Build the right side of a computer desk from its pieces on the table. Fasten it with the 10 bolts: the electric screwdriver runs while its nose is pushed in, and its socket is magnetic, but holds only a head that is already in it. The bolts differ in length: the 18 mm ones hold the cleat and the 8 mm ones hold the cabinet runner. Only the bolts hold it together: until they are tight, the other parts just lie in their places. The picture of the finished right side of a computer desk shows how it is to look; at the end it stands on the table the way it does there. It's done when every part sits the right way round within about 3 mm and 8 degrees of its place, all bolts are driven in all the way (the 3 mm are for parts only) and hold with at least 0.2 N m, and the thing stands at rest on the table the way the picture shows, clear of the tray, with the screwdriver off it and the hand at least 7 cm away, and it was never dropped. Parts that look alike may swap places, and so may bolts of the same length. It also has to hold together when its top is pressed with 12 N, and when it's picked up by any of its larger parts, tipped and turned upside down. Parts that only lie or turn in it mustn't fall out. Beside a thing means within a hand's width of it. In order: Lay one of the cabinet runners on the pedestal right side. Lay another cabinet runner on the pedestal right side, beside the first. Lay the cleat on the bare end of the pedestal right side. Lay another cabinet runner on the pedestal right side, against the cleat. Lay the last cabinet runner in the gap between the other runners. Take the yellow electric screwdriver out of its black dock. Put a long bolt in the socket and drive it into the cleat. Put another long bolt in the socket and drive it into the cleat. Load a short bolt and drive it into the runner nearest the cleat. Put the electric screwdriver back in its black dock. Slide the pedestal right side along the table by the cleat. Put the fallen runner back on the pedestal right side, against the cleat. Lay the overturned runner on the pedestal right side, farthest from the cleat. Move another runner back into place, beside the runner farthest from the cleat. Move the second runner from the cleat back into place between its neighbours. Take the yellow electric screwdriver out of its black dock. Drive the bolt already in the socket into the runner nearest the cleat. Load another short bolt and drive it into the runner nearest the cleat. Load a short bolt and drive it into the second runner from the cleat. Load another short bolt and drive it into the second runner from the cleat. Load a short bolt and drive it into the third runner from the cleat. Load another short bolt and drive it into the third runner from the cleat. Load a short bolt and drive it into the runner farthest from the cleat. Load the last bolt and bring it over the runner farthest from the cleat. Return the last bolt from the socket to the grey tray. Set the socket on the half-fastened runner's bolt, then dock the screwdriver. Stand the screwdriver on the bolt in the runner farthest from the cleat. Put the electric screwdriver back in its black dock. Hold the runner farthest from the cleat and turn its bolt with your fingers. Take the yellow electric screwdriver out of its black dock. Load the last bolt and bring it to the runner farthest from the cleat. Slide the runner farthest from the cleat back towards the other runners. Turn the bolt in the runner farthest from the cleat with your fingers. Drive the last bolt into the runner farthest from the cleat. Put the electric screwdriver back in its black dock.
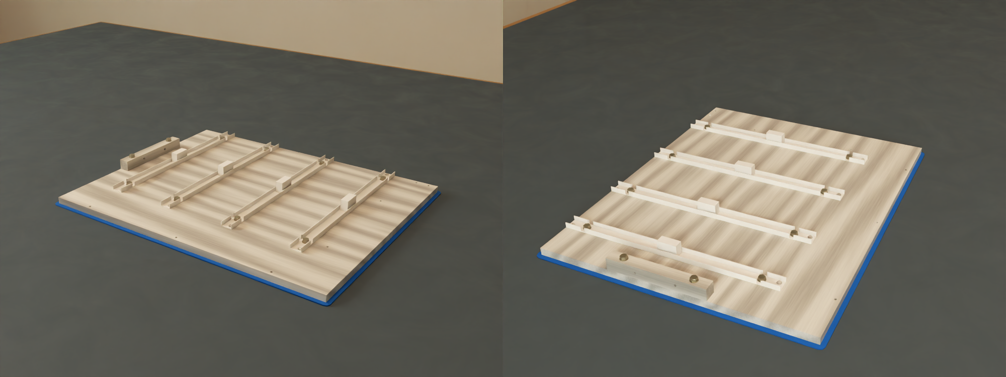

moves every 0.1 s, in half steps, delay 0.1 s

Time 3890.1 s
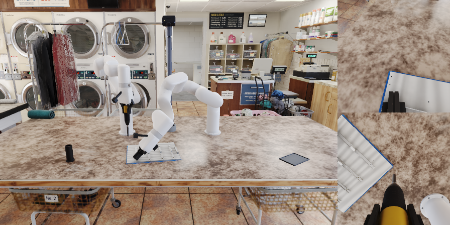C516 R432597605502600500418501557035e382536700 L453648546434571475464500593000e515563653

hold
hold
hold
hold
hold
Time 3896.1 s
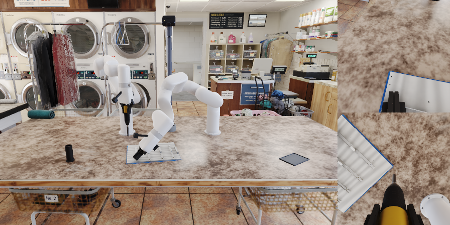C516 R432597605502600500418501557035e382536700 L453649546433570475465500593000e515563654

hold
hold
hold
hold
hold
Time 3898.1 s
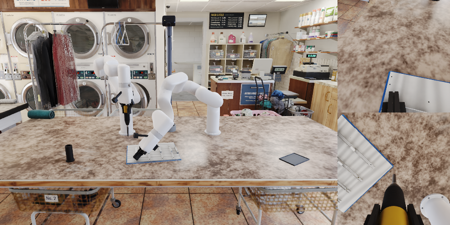C516 R432597605502600500418501557035e382536700 L453649546433570475465500593000e515563654

hold
L501524502
L503526505
hold
hold
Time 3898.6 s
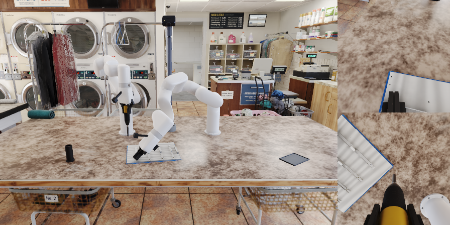C516 R432597605502600500418501557035e382536700 L453649546433570474464500593000e515563654

L503528505
hold
L504530507
L504532507
hold
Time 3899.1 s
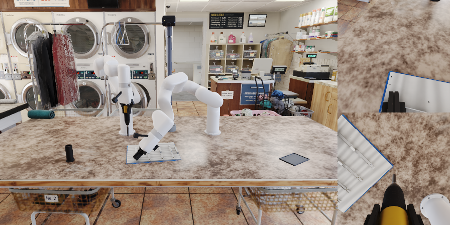C516 R432597605502600500418501557035e382536700 L453649546433569474464500593000e515563654

hold
hold
hold
hold
hold
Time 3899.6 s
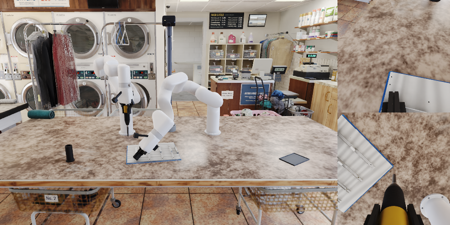C516 R432597605502600500418501557035e382536700 L453649546433569474464501593000e515563654

hold
hold
hold
hold
hold
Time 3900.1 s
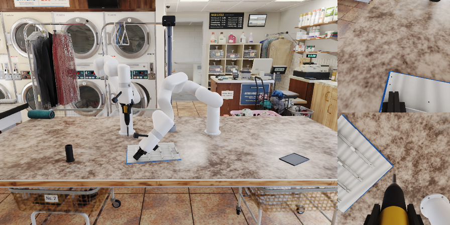C516 R432597605502600500418501557035e382536700 L453649546433569474464501593000e515563654

hold
hold
L504534509
hold
L506536510
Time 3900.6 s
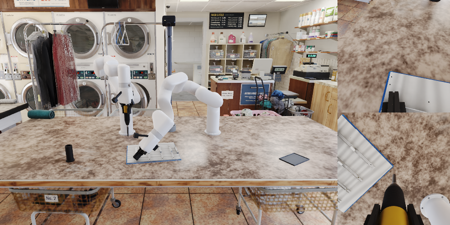C516 R432597605502600500418501557035e382536700 L453649546433569474464501593000e515563654

hold
hold
L506538510
hold
L508540510
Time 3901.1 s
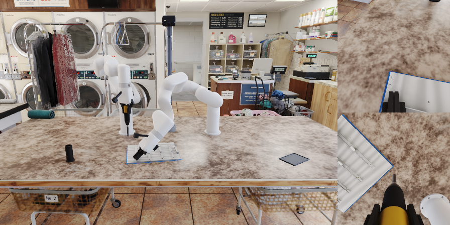C516 R432597605502600500418501557035e382536700 L453649546433569474464501593000e515563654

hold
L508542510
hold
hold
hold
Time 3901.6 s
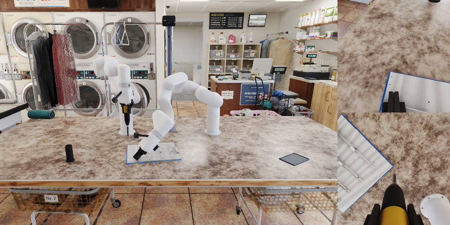C516 R432597605502600500418501557035e382536700 L453649546432569474464501593000e515563654

hold
hold
hold
hold
hold
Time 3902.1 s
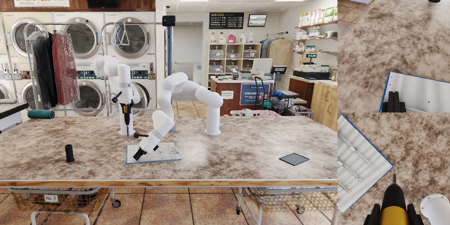C516 R432597605502600500418501557035e382536700 L453649546432569474464501593000e515563654

hold
hold
hold
hold
L507542512
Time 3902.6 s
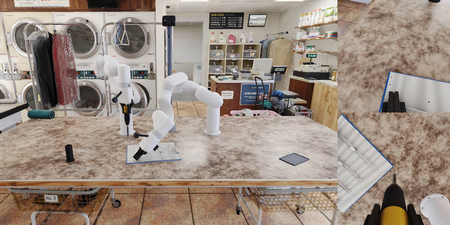C516 R432597605502600500418501557035e382536700 L453649546432569474464501593000e515563654

L507544512
hold
L507546512
hold
L507548512
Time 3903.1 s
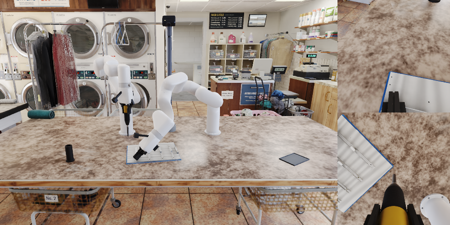C516 R432597605502600500418501557035e382536700 L453649546432569473464501593000e515563654

L509550513
hold
hold
L509552515
hold
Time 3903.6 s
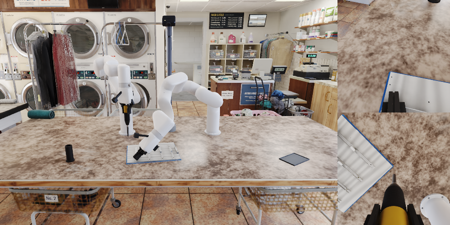C516 R432597605502600500418501557035e382536700 L453649546432568473464501593000e515563654

hold
hold
hold
hold
hold
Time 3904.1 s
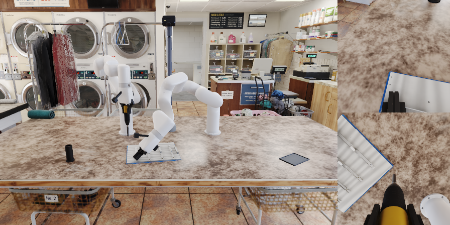C516 R432597605502600500418501557035e382536700 L453649546432568473464501593000e515563654

hold
hold
hold
hold
hold
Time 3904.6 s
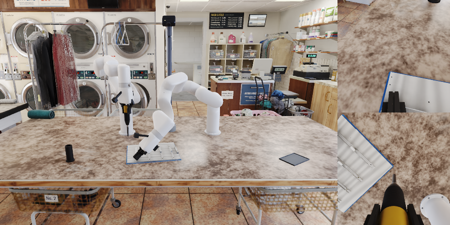C516 R432597605502600500418501557035e382536700 L453649546432568473464501593000e515563654

hold
hold
hold
hold
hold
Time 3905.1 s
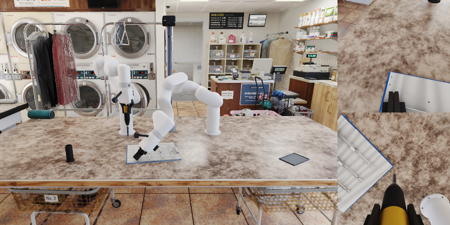C516 R432597605502600500418501557035e382536700 L453649546432568473464501593000e515563654

hold
hold
hold
hold
hold
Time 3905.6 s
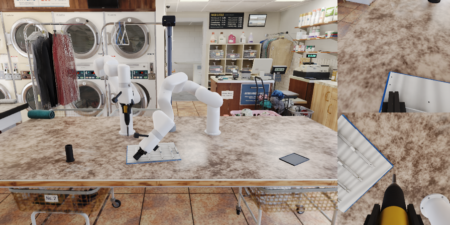C516 R432597605502600500418501557035e382536700 L453649546432568473464501593000e515563654

hold
hold
hold
hold
hold
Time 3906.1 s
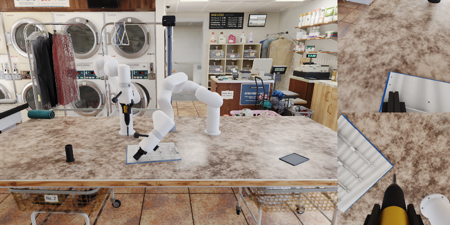C516 R432597605502600500418501557035e382536700 L453649546432568473464501593000e515563654

hold
hold
hold
hold
hold
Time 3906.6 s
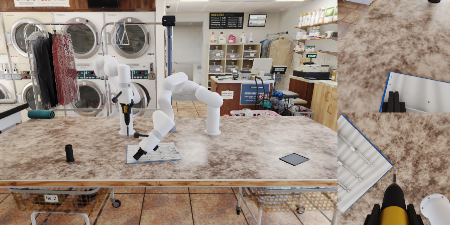C516 R432597605502600500418501557035e382536700 L453649546432568473464501593000e515563654

hold
hold
hold
hold
hold
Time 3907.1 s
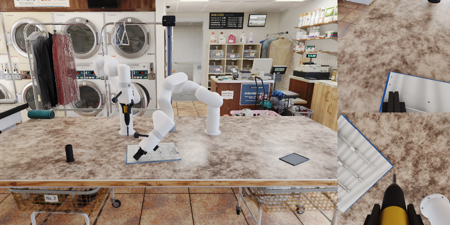C516 R432597605502600500418501557035e382536700 L453649546432568473464501593000e515563654

hold
hold
hold
hold
hold
